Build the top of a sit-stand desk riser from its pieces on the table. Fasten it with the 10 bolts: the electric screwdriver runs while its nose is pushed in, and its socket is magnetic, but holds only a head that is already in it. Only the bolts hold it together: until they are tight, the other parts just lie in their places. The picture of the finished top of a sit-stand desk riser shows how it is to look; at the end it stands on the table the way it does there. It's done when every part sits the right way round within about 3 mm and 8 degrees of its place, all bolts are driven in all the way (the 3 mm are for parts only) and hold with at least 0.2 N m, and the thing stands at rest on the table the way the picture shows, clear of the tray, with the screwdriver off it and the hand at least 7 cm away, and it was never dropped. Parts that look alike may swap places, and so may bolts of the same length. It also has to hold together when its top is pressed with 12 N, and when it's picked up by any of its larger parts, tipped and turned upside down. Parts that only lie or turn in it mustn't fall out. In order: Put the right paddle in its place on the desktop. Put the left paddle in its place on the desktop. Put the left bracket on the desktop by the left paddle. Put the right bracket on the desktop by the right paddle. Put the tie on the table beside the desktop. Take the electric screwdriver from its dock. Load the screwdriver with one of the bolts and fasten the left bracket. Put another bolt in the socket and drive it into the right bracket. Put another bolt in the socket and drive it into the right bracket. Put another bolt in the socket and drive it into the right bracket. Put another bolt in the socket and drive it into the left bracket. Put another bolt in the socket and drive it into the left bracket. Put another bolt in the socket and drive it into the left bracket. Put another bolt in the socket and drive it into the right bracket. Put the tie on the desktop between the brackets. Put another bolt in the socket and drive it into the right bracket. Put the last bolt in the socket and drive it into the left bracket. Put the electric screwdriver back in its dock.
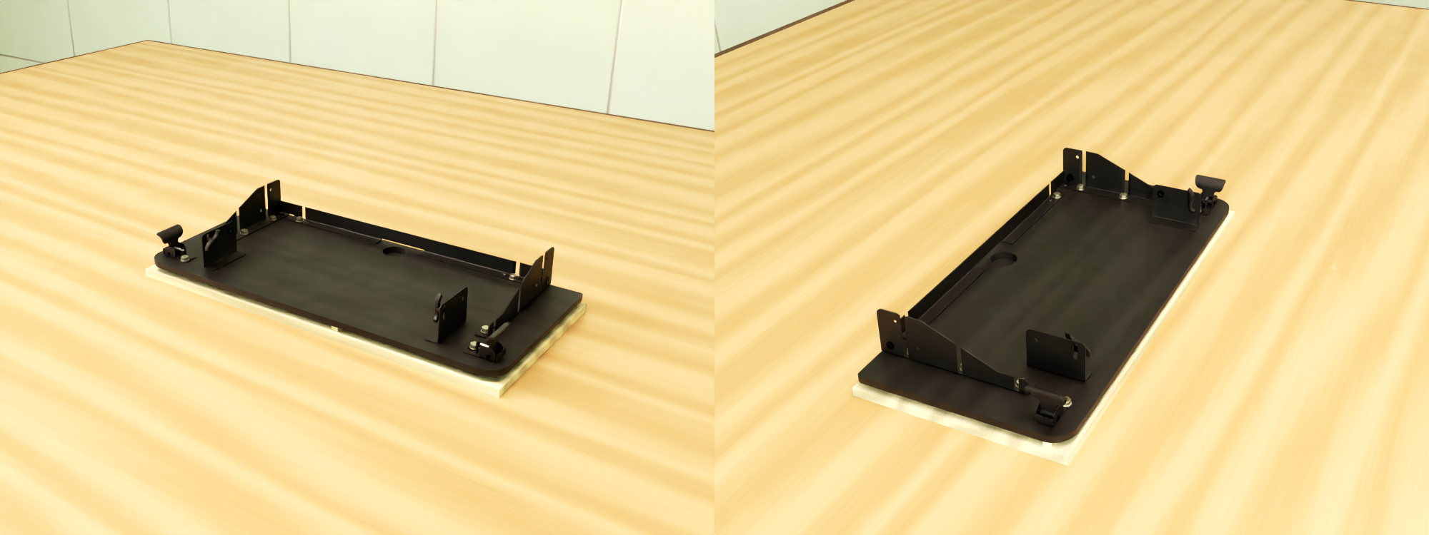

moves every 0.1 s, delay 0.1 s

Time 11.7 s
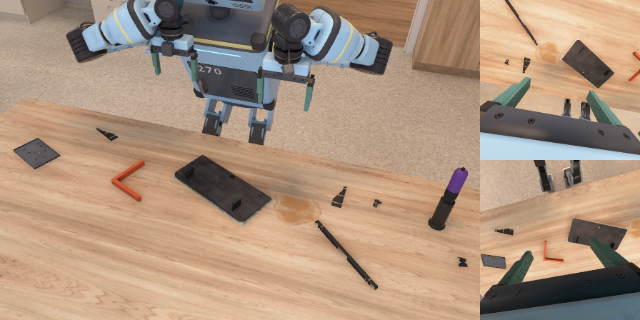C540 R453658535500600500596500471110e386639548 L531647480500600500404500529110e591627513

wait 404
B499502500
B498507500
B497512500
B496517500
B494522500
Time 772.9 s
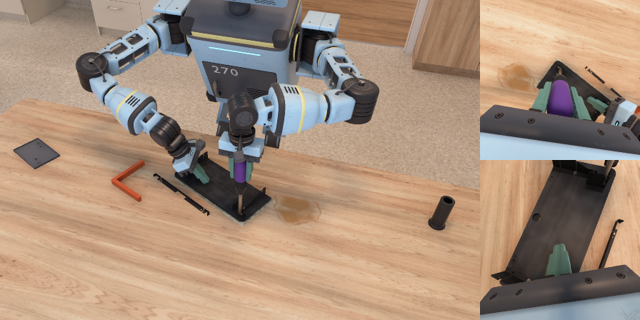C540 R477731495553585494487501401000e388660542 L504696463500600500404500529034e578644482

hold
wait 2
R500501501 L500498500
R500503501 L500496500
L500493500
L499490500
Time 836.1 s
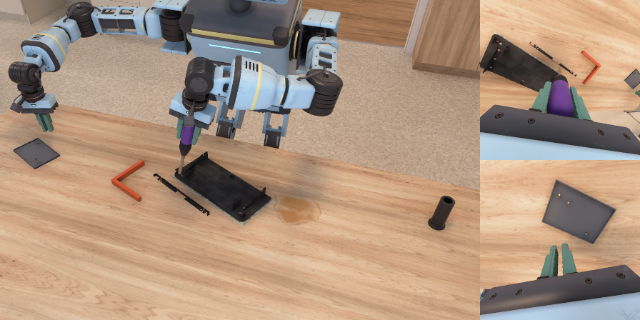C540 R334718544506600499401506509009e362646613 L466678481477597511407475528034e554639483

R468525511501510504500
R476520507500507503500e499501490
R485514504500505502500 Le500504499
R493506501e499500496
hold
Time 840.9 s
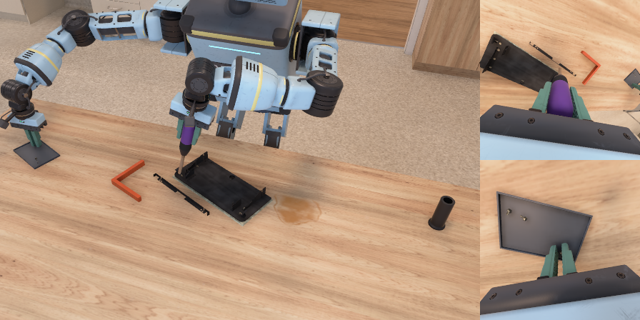C540 R321734543501600499403501524009e361650602 L466678481477597512407474528034e554639482

R500501500
hold
R500501499500500500497
hold
hold
R500501500
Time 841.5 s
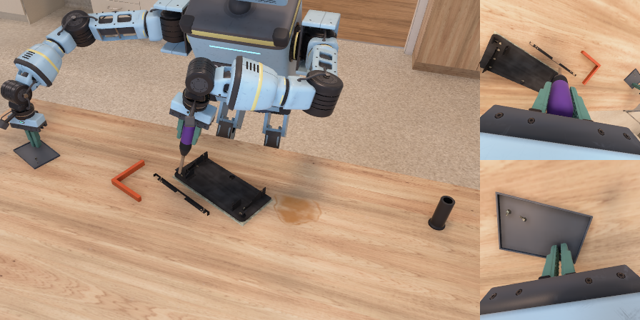C540 R321735543501600499403501524006e361650602 L466678481477597512408474528034e554639482

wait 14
R500497499
R499493498
R497493493
R496496488
R496500487
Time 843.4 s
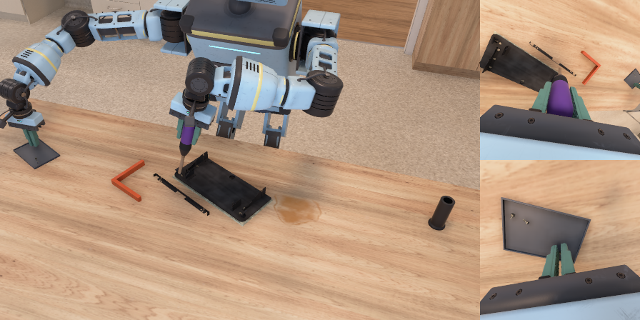C540 R320732541501600499403501524006e361649601 L466678481477597512407474528034e554639482

R497503491
R499504496
R500504499
R500504501
hold
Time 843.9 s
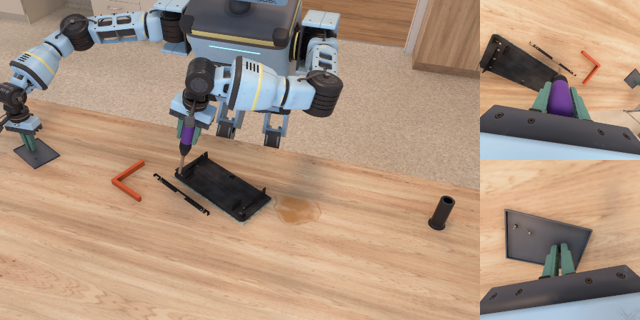C540 R319734538501600499403501524006e362651595 L466678481477597512407474528034e554639482

R500501500
R500501500
hold
R500501500500500500508
hold
hold
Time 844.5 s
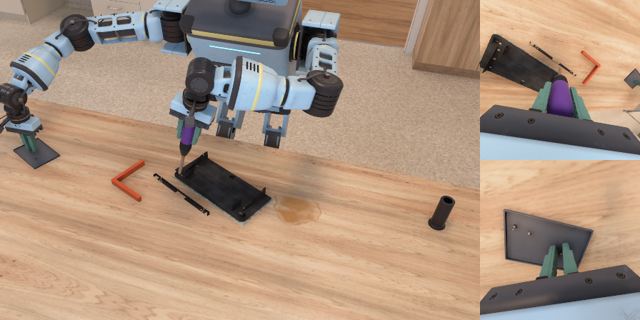C540 R319735538501600499403501524014e362651595 L466678481477597512408474528034e554639482

hold
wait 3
R500498500
R500493501500500500497
R500489504
R501489508501500500500
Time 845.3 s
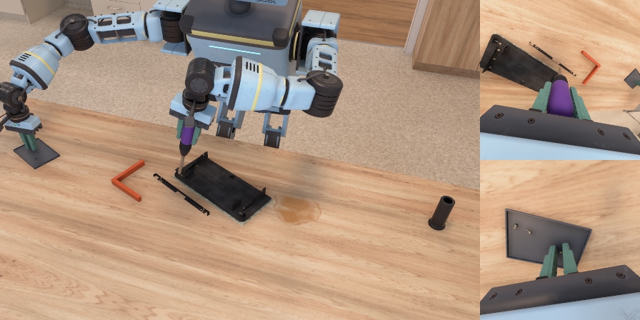C540 R319733538501600499403501524011e362650596 L466678481477597512407474528034e554639482

R502491510502500500500
R503494510503500499500
R502496507
R501499502500500500503
hold
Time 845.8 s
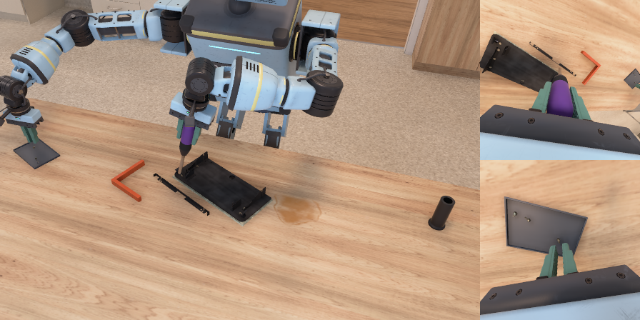C540 R320729542502600502403501524011e361649600 L466678481477597512407474528034e554639482

hold
R500500500500500500497
hold
hold
hold
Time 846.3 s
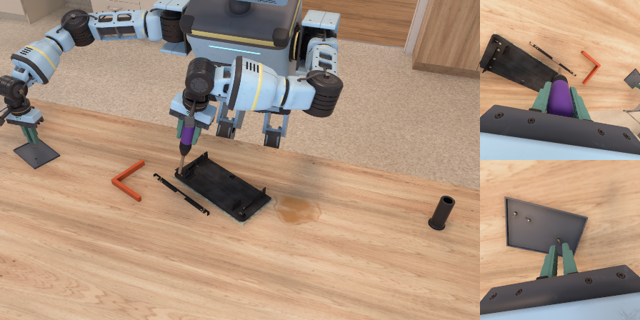C540 R320729542501600502403501524011e361649601 L466678481477597512407474528034e554639482

hold
hold
hold
R500500501500500500503
hold
R499500500500500500497
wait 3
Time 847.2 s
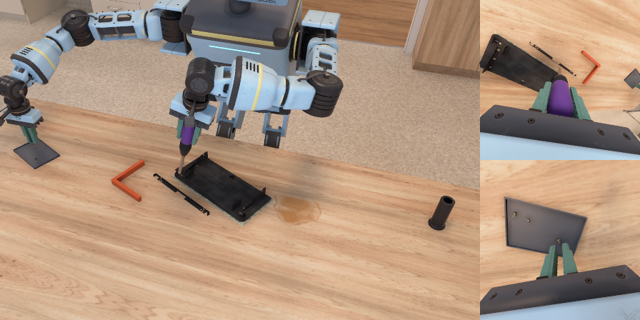C540 R320729542501600502403501524011e361649601 L466678481477597512407474528034e554639482

hold
hold
R500500500500500500503
hold
R501500500500500500497
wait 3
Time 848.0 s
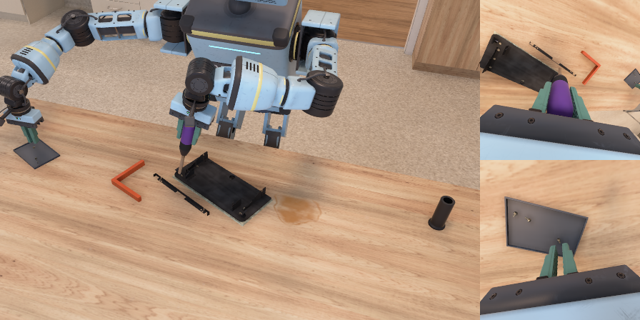C540 R320729542501600502403501524011e361649601 L466678481477597512407474528034e554639482

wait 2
R500499501500500500503
R500502501
R500507500500499500500
R501510500500498500496
R501509500
R501508500
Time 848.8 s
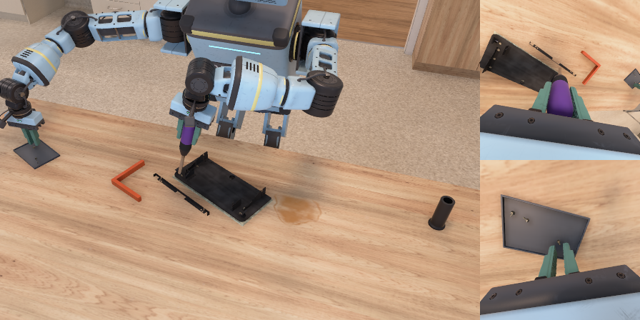C540 R320732543501600502403501522010e361650600 L466678481477597512407474528034e554639482

R500506500
R500504500
R501503500
hold
R500502501
R500503501
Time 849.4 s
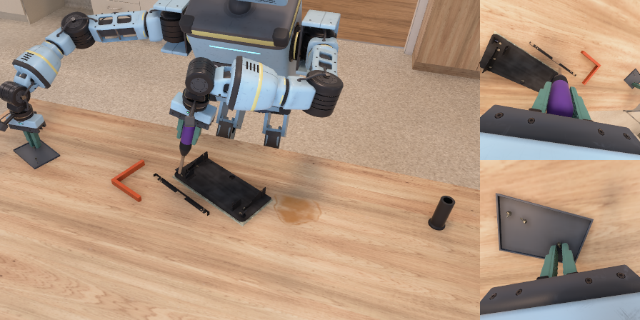C540 R320735543501600502403501522010e362650599 L466678481477597512408474528034e554639482

hold
hold
R500503501501500500503
hold
R500503501500500500494
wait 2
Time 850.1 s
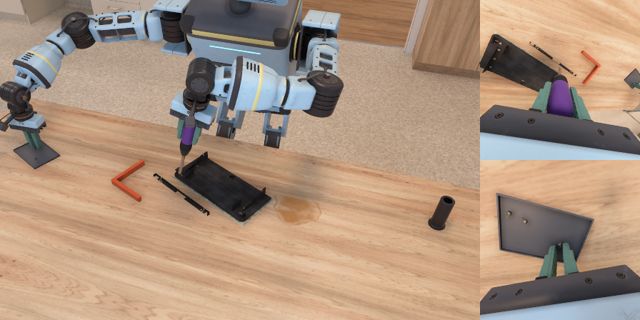C540 R320735543501600502403500522008e362650599 L466678481477597512408474528034e554639482

hold
R500503500501500499495
hold
hold
hold
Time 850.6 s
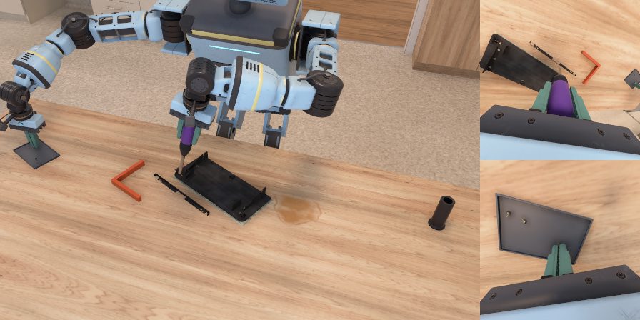C540 R320735543502600502403501523002e362651599 L466678481477597512408474528034e554639482

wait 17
R502499500500499500500 L500500500
R505492499500498499500 L500501500
R515487494498496497500e499492506 L501501500
R530488487496492494500
R540491483495489492500
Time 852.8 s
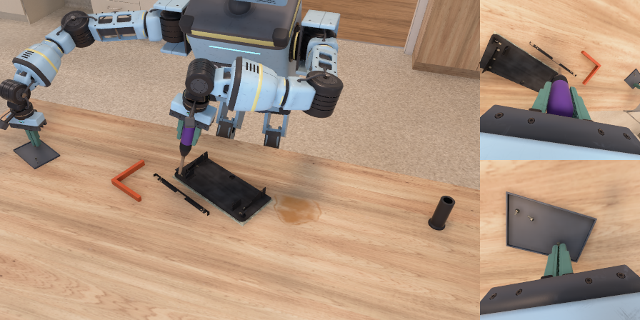C540 R324732541503600501402503519002e361649601 L466678481477597512407474528034e554640482

R544493482495488492500
R545494482494488492500
R545494482493488491500
R545494481493488491500
R546494480493488492500
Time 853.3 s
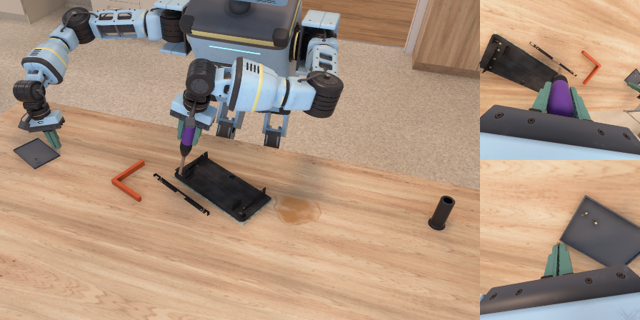C540 R347728532519598493402519496002e361648604 L466678481477597512407474528034e554640482

R546495481492488493500
R546495482491488493500e500498496
R545496482491489493500
R545495481491489493500
R546496481491489493500
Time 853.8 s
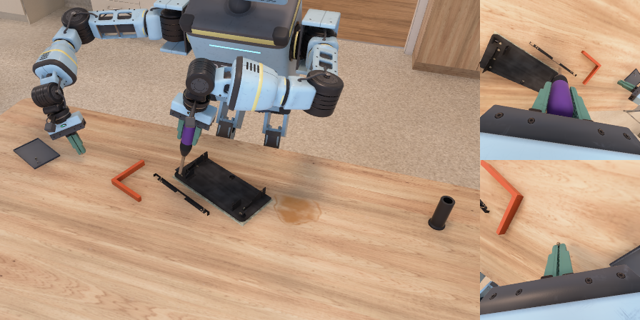C540 R373725521534593484409528470002e361648602 L466678481477597512408474528034e554639482

R546495480490489493500
R546495481490489493500
R546495481489489494500e501502485
R546496481489490494500
R545495482489491494500
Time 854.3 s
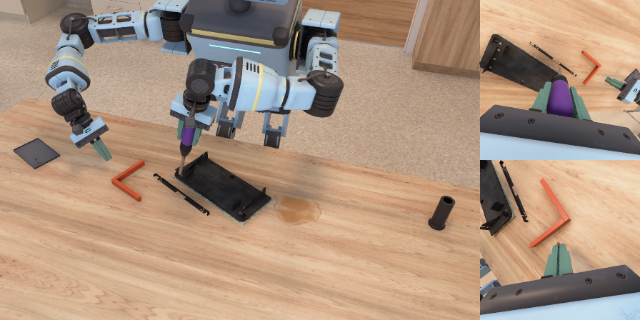C540 R398722511549584477422531446002e362650595 L466678481477597512407474528034e554639482

R544496483488490495500
R543496483488491495500e503506482
R544497483488491495500
R544497483487491495500
R544497483487492495500
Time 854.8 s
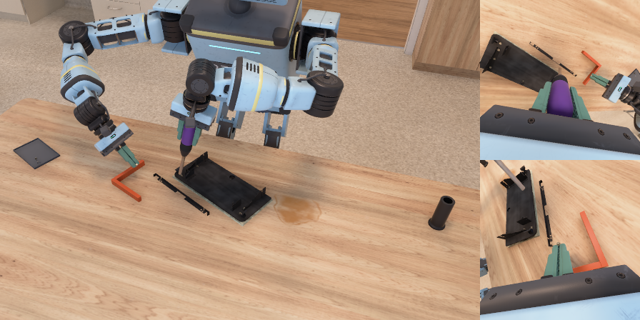C540 R423720501562572470436524427002e364653585 L466678481477597512407474528034e554640482

R544496482487492495500
R544497482486492496500e509512476
R542497482486493496500
R535498485489495497500
R526499490492496498500 L500499500
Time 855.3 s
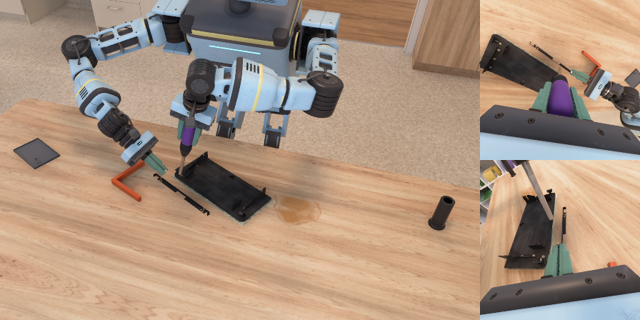C540 R447719491573558463450508414002e368661573 L466678481477597512407474528034e554640482

R516499494495498498500
R509500497497499499500
R505500499
R502500499499500500500
R501500500
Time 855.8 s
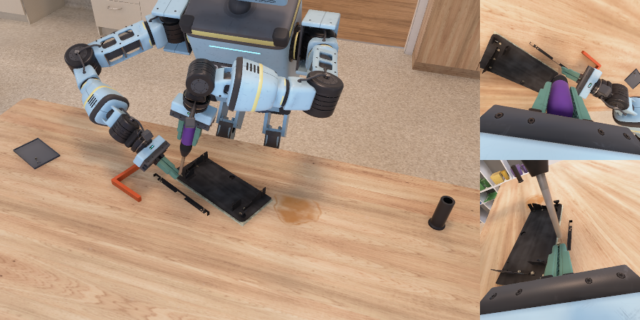C540 R456719488576553462454502411002e371665568 L466678481477597512407474528034e554640482

R501500500
hold
R501500500
hold
hold
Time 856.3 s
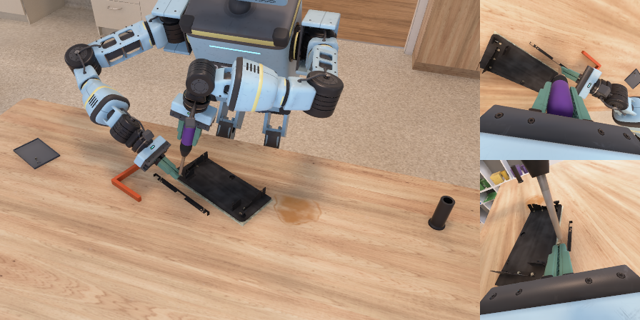C540 R456719487576553461453501411002e371665568 L466678481477597512407474528034e554640482

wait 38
L500500503
L501502506
L501503505
R500499500 L500502502
L499501501
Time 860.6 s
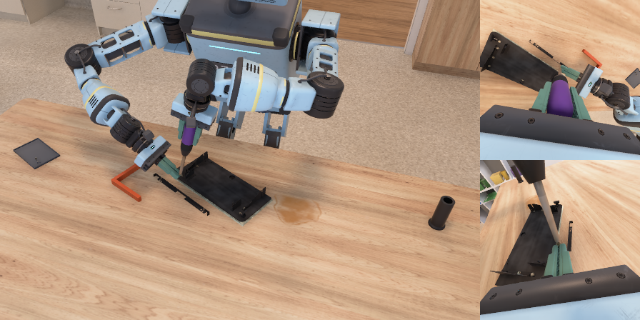C540 R457719488576553461454501411002e371665568 L466679483477597512407474528034e555640482

hold
L500500500
L500501500
hold
L499501501
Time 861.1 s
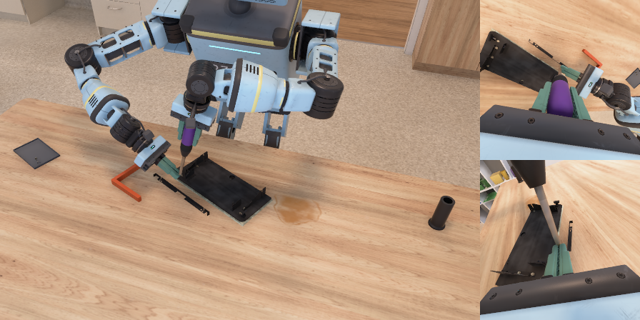C540 R456719488576553461453501411002e371665568 L466680483477596512408474528034e554641482

R500499500499499499500 L499502501
L500503501
L500504500
L499504500
L499504501
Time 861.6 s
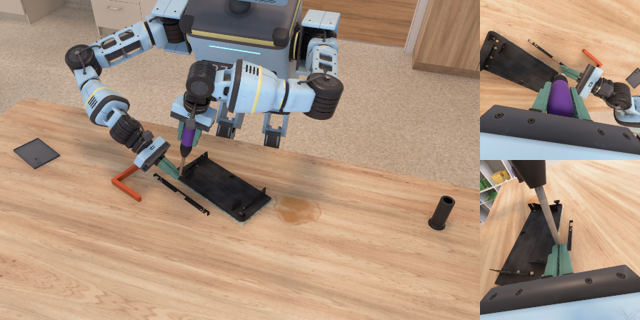C540 R456719488576552462454501411002e372665568 L466681483476596512408474528034e555641482

R501497500 L499504501
L500505501
L500505501
R501497500499500498500
R501497500498500495500
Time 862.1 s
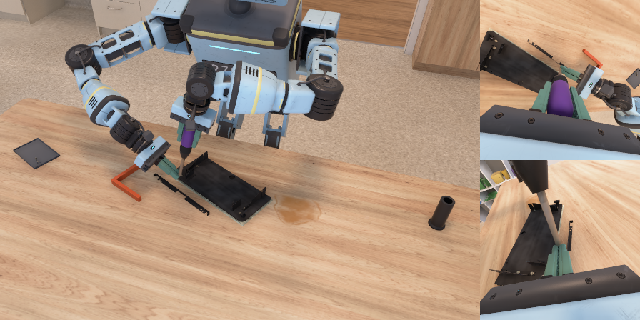C540 R456719488576553462454501411001e372665568 L466682483476596512408474528034e554642482

R501498499496500492500 L499503501
R502498499494500489500 L499504502
R502499499493501488500
R502498499493501488500 L498503503
R500500500502500504500 L500499500500500500500
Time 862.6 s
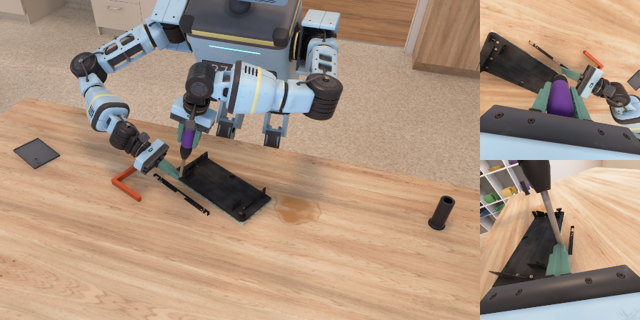C540 R457719488582538458454501411000e373676574 L466682483477597510407475528034e554642482

hold
hold
hold
hold
hold
